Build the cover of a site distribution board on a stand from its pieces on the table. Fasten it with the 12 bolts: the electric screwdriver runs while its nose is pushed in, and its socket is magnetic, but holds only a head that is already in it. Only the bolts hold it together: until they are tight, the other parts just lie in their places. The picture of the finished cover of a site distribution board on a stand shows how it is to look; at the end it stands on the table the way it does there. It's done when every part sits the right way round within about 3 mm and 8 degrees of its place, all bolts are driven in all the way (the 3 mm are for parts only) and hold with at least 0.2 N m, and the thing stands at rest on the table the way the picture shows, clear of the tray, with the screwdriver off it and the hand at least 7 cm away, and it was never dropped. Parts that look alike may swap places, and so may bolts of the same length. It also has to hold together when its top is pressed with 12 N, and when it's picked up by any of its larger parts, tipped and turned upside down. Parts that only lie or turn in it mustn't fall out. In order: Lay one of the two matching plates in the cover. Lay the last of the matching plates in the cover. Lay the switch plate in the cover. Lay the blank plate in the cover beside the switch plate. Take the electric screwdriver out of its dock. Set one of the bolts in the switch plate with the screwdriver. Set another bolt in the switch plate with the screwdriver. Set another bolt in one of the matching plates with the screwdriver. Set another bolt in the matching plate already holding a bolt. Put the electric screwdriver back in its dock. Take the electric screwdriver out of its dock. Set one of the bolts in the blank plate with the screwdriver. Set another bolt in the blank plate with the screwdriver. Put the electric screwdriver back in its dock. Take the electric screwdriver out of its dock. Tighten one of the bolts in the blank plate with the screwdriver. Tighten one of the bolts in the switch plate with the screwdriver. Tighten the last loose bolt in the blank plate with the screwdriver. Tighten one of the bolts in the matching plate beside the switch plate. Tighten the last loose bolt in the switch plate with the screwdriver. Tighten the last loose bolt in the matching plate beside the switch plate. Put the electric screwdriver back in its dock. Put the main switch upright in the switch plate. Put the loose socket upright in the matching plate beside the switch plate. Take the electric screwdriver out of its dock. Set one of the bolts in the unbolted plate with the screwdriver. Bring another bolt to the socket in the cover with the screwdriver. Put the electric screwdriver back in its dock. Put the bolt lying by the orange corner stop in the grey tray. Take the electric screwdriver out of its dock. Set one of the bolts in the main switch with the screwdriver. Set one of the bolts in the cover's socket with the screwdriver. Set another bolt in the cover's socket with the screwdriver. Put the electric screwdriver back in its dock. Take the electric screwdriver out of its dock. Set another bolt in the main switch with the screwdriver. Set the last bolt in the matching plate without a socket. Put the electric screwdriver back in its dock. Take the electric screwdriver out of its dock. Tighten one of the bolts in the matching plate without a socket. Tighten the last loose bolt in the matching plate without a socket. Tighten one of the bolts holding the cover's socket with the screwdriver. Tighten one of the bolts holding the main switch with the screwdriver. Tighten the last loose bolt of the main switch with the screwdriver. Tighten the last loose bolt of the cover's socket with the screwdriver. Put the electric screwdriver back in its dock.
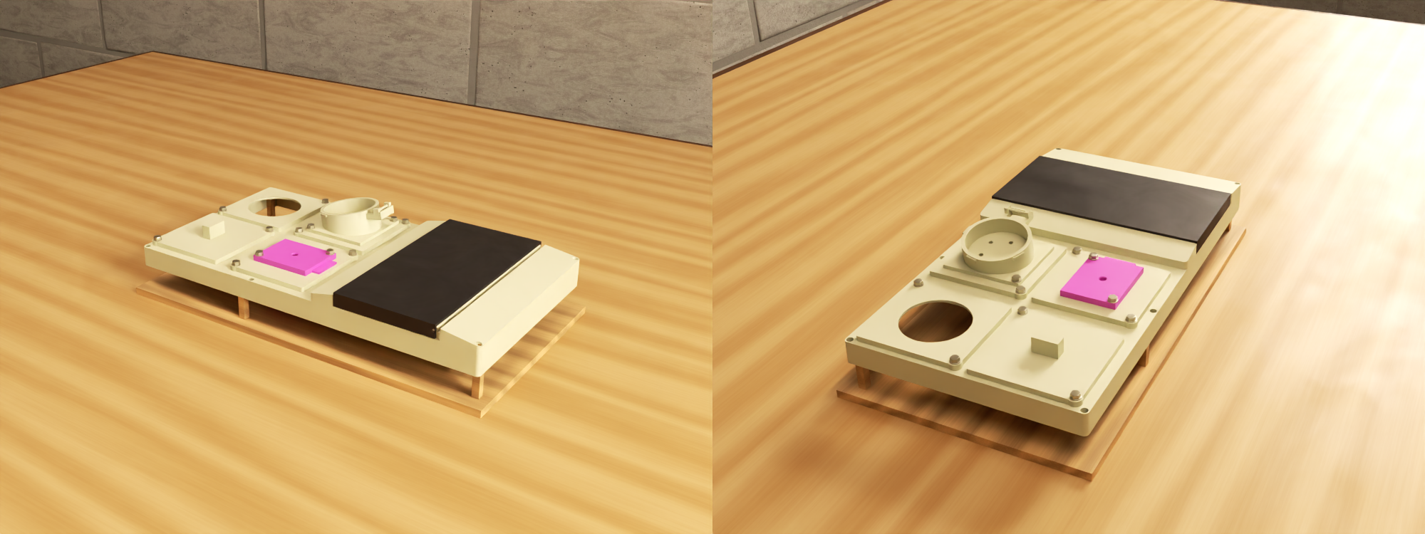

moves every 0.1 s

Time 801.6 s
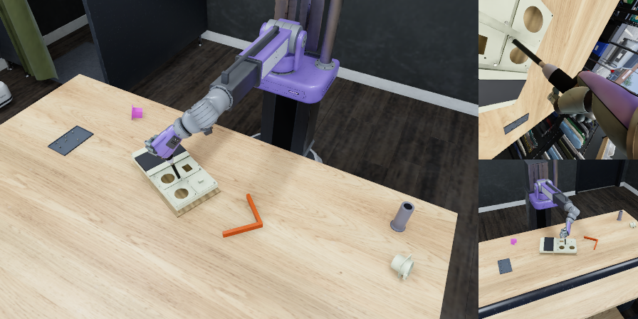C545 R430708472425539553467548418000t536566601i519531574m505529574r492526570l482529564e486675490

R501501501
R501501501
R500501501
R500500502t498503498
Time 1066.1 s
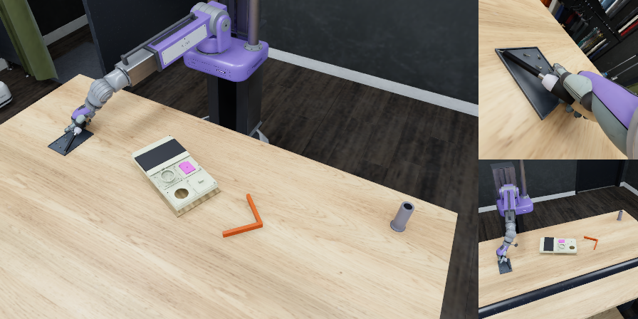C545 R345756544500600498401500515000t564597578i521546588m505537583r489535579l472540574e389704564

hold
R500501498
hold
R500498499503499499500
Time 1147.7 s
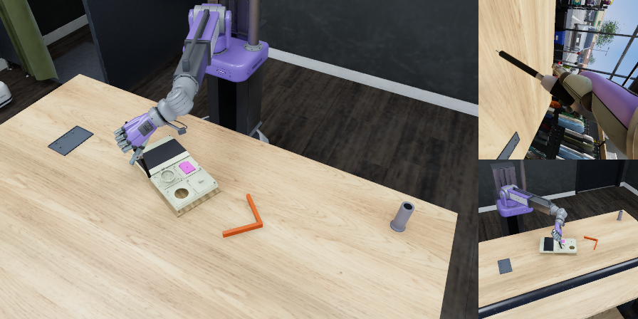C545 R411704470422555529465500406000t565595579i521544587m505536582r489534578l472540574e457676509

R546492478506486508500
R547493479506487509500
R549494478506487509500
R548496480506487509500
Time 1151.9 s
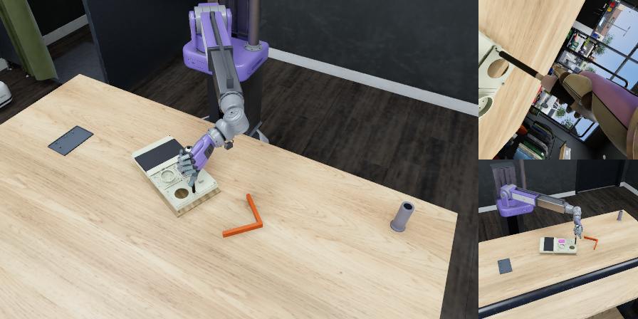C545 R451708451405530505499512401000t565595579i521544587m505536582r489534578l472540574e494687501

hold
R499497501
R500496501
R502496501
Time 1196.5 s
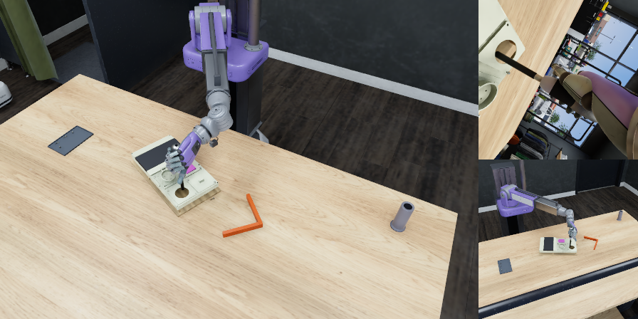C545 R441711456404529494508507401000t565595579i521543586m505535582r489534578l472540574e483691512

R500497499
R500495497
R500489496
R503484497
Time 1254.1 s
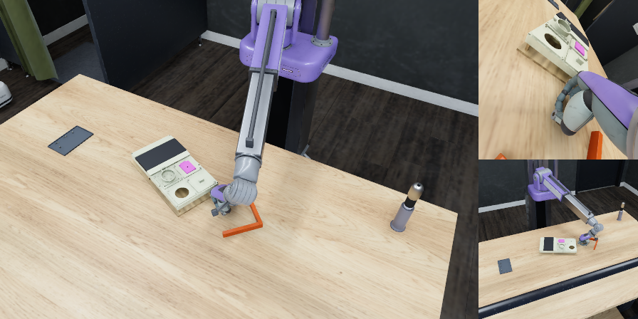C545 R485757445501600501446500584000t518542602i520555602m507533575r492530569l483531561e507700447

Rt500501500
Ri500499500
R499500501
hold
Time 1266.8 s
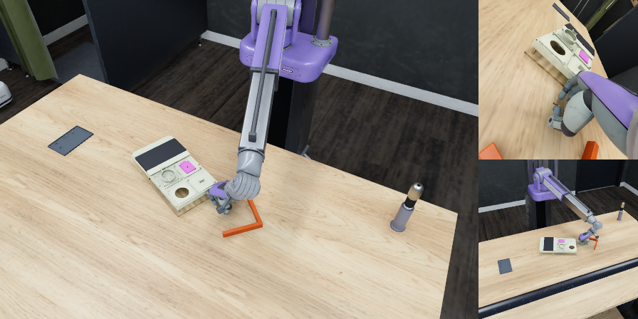C545 R484755446501600501434500575004t518531604i518564605m507536586r492531579l482532571e509698451

R500499501
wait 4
R500500501
R500501501
R500502502
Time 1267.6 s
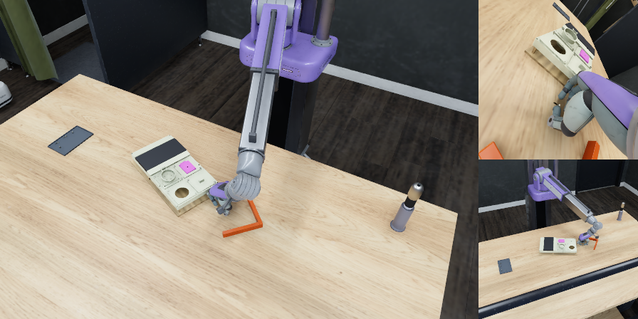C545 R484755446501600501434500575004t518531604i518564605m507536586r492531579l482532571e509699451

R499501502
R499501501
R499501501
R500502501
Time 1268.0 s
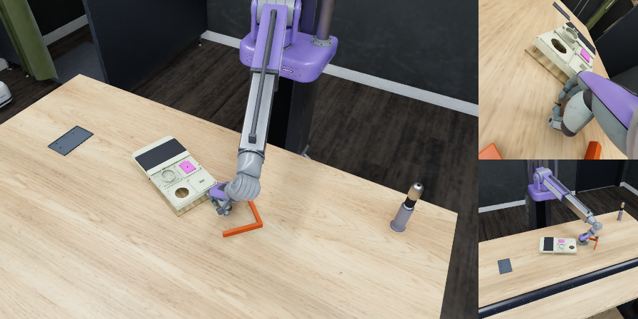C545 R484756446501600501434500575004t518531604i518564604m507536586r492531579l482532571e509699451

R500499501
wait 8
R500500501
Rt500503500i500497500
Rt500502499i500498499m500500499r500500498l500500499
Rt500503499i500497499m500498496r500499496l501499496
Rt500503499i500497499m500498496r500499496
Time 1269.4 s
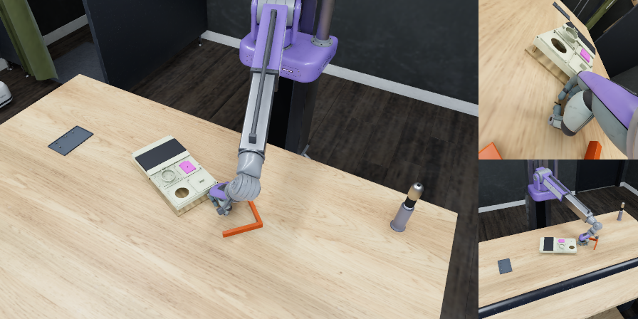C545 R484756446501600501434500575000t518534603i518562604m507536585r492531577l482532569e509699451

R499500501m500498496r500499496l501499496
Rt500502500m500498496r500499496l501499496
Rt500499501i500501501m499501503r500501503l500500504
R500500501i500502501m500501503r500501503l499501506
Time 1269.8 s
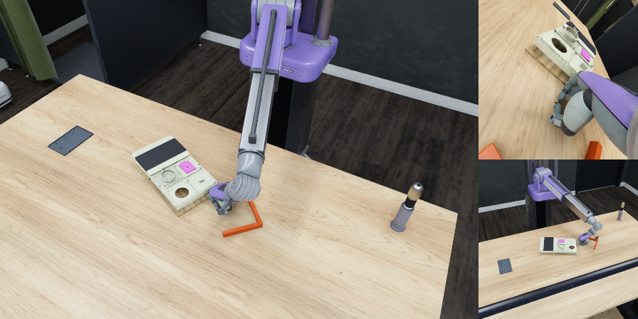C545 R484757446501600501434500575000t518536603i519559603m507534581r492530574l483531565e509700451

Rt500500501i500501501m500503505r499501504
Rt500502499i500498500m500501502r499500500l500501501
Rt500503499m500499497r500499496l501500497
Ri500497499l502499496
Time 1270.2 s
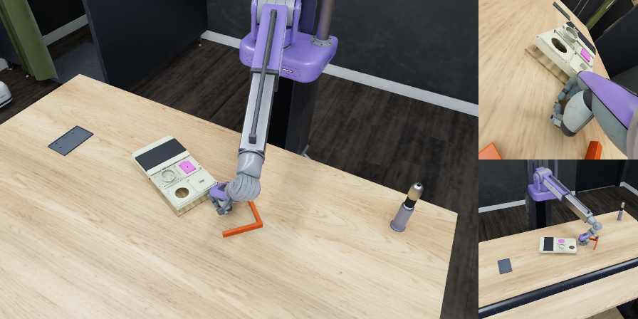C545 R484757446501600501434500575000t518537603i519558603m507535585r491531577l482532569e509700451

Rt500502499m500498496r500499496l502499496
Rt500499501i500501501m500501503r500501503l500501502
R499500501t500501502i500498501m500502505l500502505
Rt500503501i500497500
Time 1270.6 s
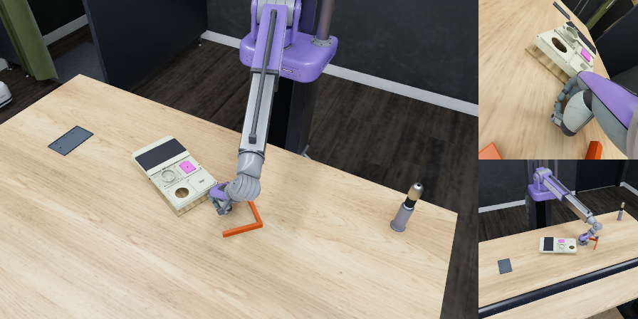C545 R484757446501600501434500575000t518538603i519557603m507535585r492531577l482532568e509700451

hold
Rt500503500i501497499l500500501
R499500501t500502501i500498500
Rt500498500i500499500
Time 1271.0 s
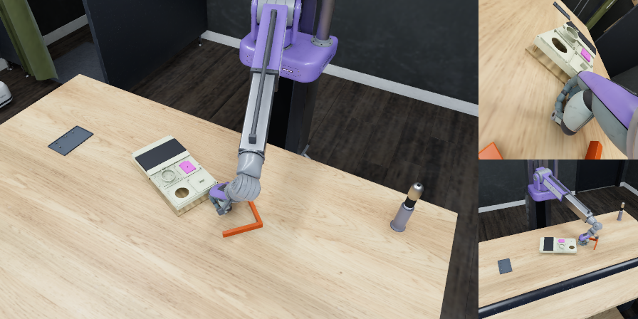C545 R484757446501600501434500575000t517541603i520553602m507536586r492532578l482532570e509700451

Rt500500499i500498499m500500498r500499497l501500499
Rt501501499m500498496r500499496l501499496
R500499501t501502499i501498498m500498496r500499496
R500499501m500498496r500499496l501499496
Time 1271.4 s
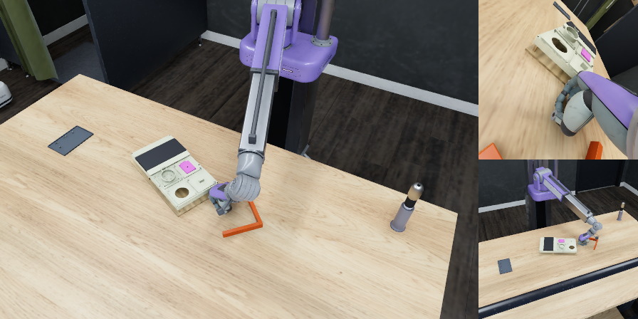C545 R484757446501600501434500575000t518541603i520553602m507534583r492531575l482531567e509700451

Ri500498499m500498496r500499496l501500496
Rm500499496r500499496l501500497
Rt500502500m500499497r500499496l501500497
Rm500500497r500499496
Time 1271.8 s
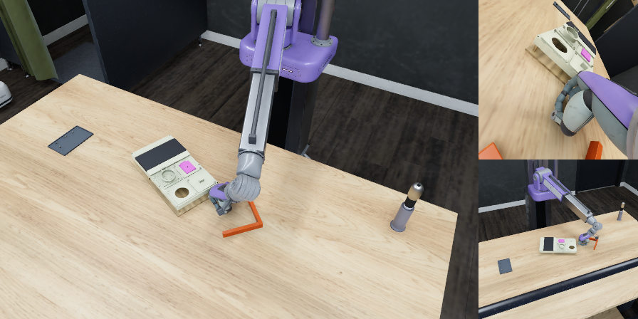C545 R484757446501600501434500575000t518541603i520552602m507533578r492529571l483531563e509700451

hold
Rm500500498r500500497
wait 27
Rt499502499
hold
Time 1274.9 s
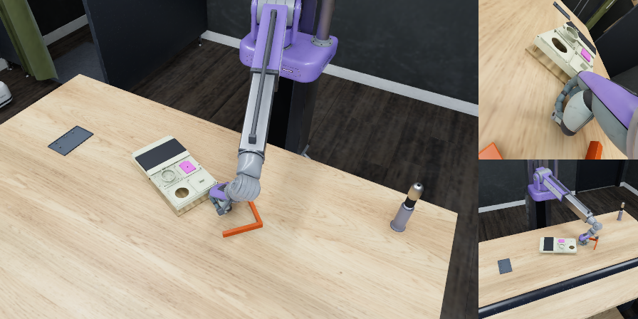C545 R484757446501600501434500575000t518541603i520553602m507533576r492529569l483531561e509700451

hold
hold
hold
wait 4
R500498501
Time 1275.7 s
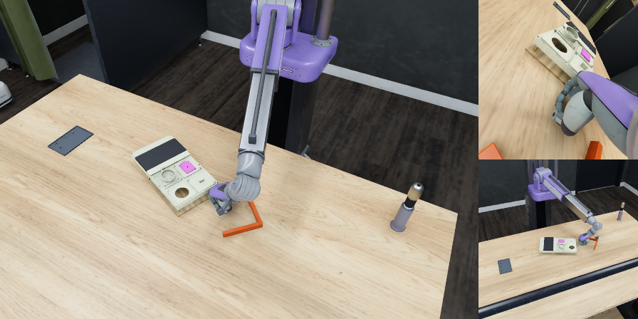C545 R484757446501600501434500575000t517541603i520553602m507533576r492529569l483531561e509700451

R500496501
R500495501
R499494501
R499495501
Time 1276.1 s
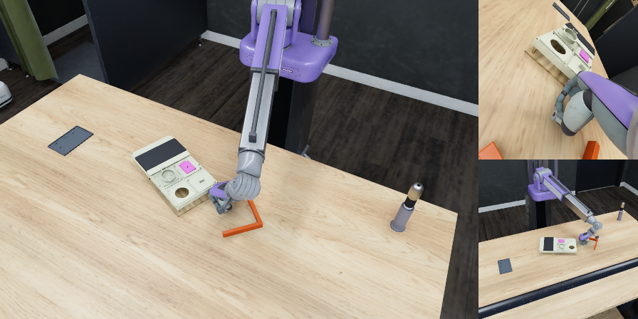C545 R484755446501600501434500575000t517541603i520553602m507533576r492529569l483531561e509699451

hold
R500498501
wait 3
Rt501501500
R499496501
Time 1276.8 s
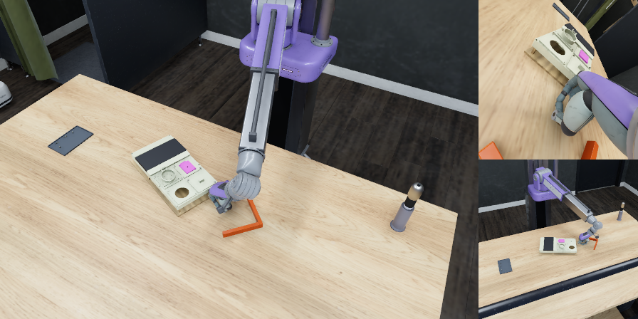C545 R484755446501600501434500575000t517541603i520553602m507533576r492529569l483531561e509698451

R499492502
R499487503t500502499i501497498
R499482505500499500500
R499475511500498500500
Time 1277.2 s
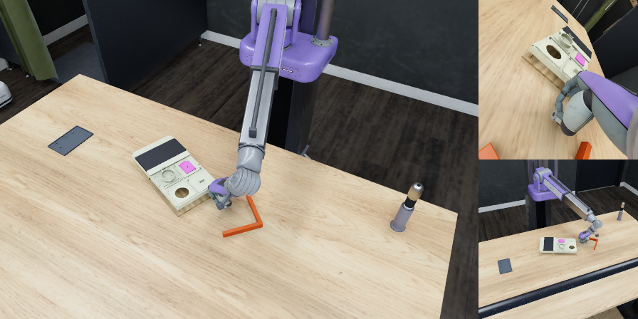C545 R484750447501600501433500575000t517541603i520552602m507533576r492529569l483531561e509694452

R498470517500497500500
R494471525500496500500
R488475532500494500500
R482482537500492500500
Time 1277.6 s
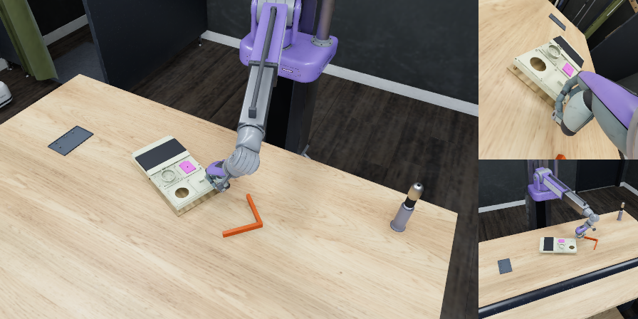C545 R481738456501600500429500570000t517541603i520552602m507533576r492529569l483531561e508683464

R477490539500490500500
R473495540500489501500
R469497540501489501500
R468498539501490500500
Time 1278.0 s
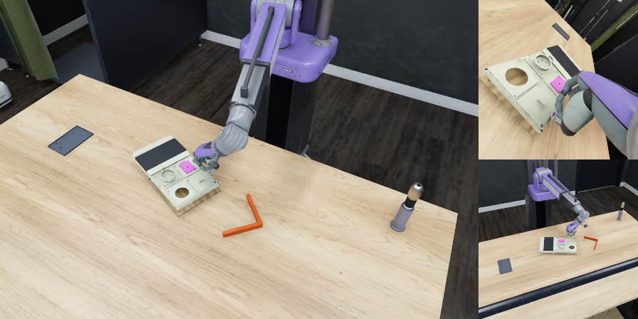C545 R470735473501600501419500558000t517541603i520552602m507533576r492529569l483531561e501681483

R467499539500490500500
R466500536500490501500
R464501535500491501500
R464501534500492501500
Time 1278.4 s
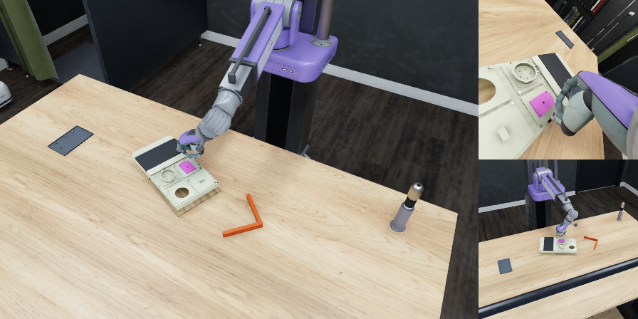C545 R456736488501600501411501546000t517541603i520552602m507533576r492529569l483531561e491680501

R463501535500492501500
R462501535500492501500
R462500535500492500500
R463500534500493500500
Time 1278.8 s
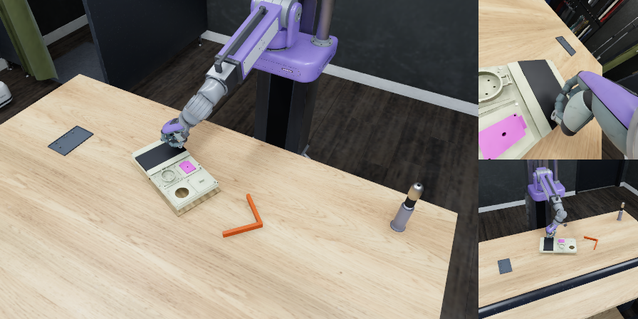C545 R440736503501600501406501535000t517541603i520552602m507533576r492529569l483531561e480680517

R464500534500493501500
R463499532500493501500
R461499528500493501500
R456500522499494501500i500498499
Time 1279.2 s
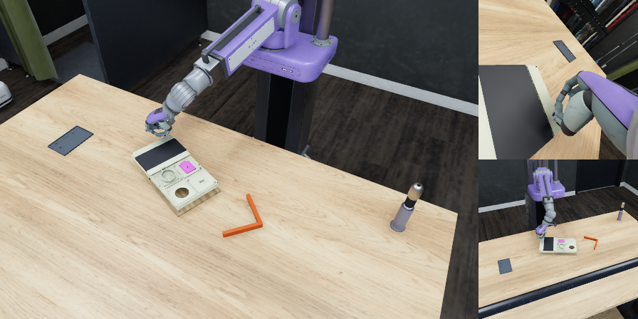C545 R424736516501600501403501524000t517541603i521552602m507533576r492529569l483531561e468680531

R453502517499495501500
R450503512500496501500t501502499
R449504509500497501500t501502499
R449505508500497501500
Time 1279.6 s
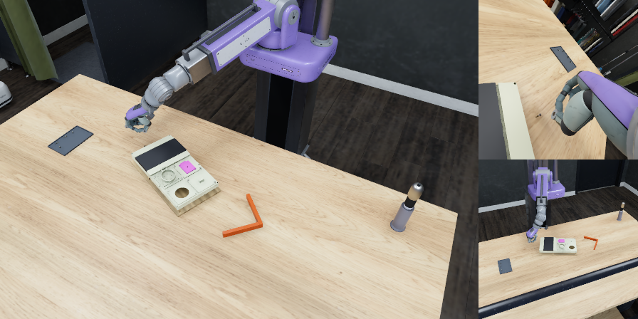C545 R404738522501600500402501518000t518542603i520551601m507533576r492529569l483531561e450682536

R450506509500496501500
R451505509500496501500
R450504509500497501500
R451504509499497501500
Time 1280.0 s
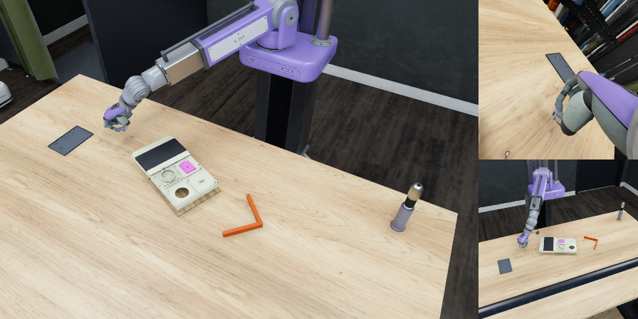C545 R383740526501600501401501512000t518542603i520551601m507533576r492529569l483531561e431684539

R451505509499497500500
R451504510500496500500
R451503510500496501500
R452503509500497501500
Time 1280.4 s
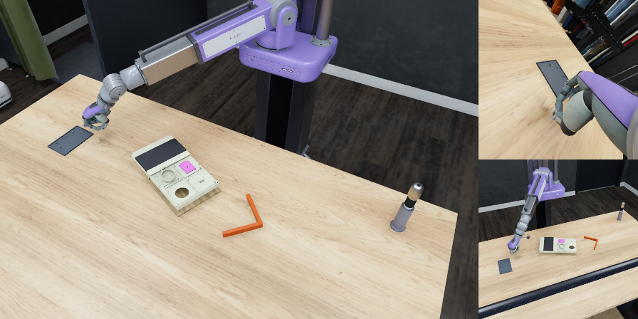C545 R362742530502600500400502506000t518542603i520551601m507533576r492529569l483531561e411686543

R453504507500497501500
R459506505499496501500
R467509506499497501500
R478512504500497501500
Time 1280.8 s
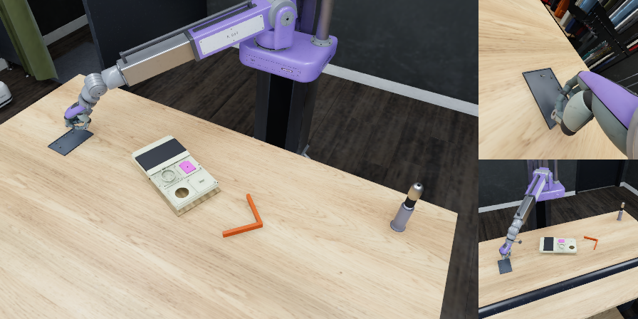C545 R344745533501600500400501501000t518542603i520551601m507533576r492529569l483531561e394689546

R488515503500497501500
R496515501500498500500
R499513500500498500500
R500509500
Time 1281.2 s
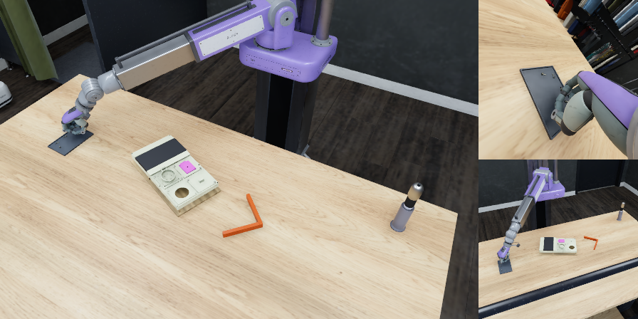C545 R341752533501600500400501498000t518542603i520551601m507533576r492529569l483531561e391695547

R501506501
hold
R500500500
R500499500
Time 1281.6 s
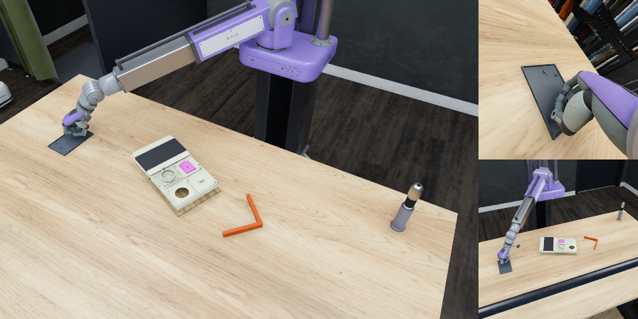C545 R341754533501600500400501497000t518542603i520551601m507533576r492529569l483531561e391697547

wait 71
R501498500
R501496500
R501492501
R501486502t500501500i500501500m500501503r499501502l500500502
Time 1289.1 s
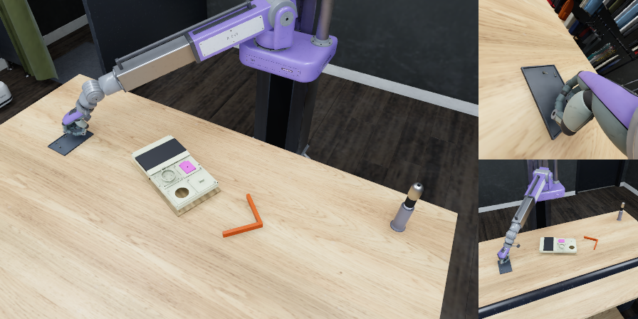C545 R341752533501600500400501497000t518542603i520551601m507533576r492529569l483531561e391696547

R502481503t500499501i499504501m499503508r499502505l500500505
R502476504t500495502i499508503m499503509r499502506l499501508
R502472505t500498501i499504502m500501503
R502472506t500495501i499505502m500501503r500501503l500502505
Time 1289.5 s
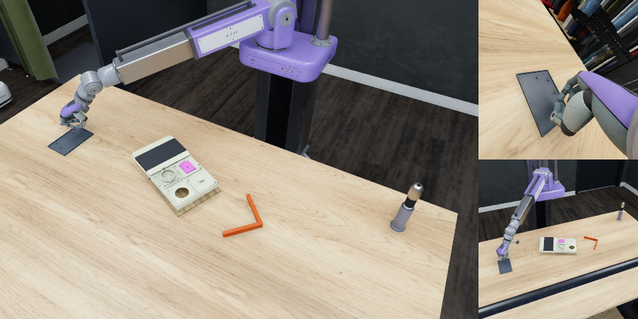C545 R341743535501600500400501497000t518539604i519557604m506535584r491531575l482531567e392687549

R502475506t500498500i499502500m500501503r500500502
R501482504t500495500i499505501m500501503
R501489502t500494501i499505500r500500501
R501495501
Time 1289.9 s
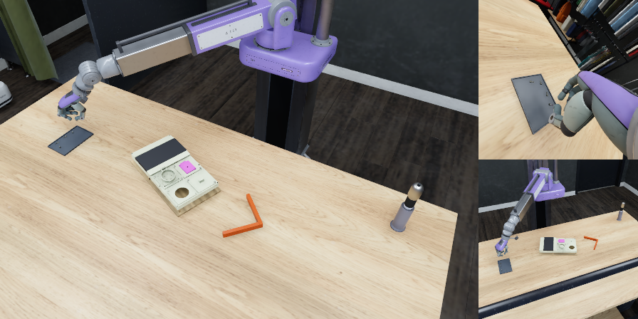C545 R342735536501600500400501497000t518534604i518562605m506536587r491532578l482532570e392681550

Rt500497499i500502500
Rt500499499
hold
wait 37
R503497499
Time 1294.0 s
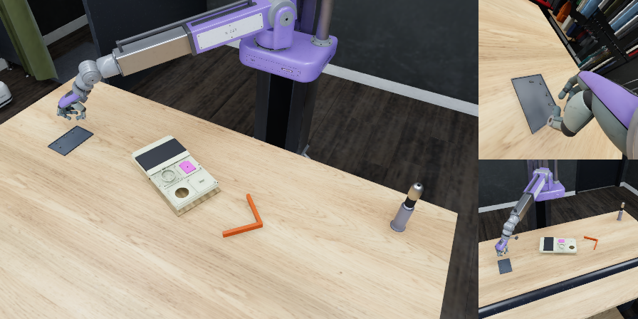C545 R342735536501600500400501497004t518531604i518564604m506536587r491532578l482533570e392681550

R506495498
R511492497500498500500
R517490495500496500500
R522489493499493500500
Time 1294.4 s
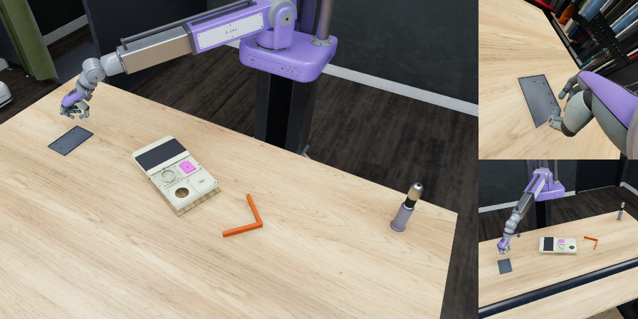C545 R347732534501600500400501493004t518531604i518564604m506536587r491532578l482533570e397678550

R526488491499489500500
R529489490500486500500
R530491490500483500500
R529494490500481500500
